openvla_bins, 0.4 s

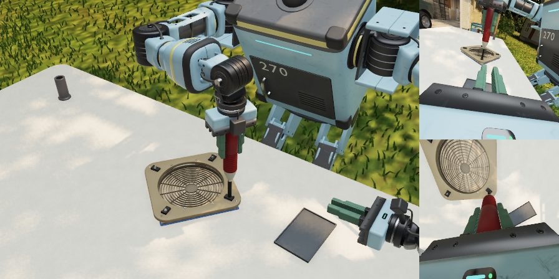R 50 26 1027, 2 79 61, 91 -26 32, 36. L 282 151 948, -80 -27 53, 59 -50 63, 13. Base. Camera 837, -2 -80 -61

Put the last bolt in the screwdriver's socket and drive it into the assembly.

128 128 128 128 128 128 59 128 128 128 128 128 128 29 128 128 128
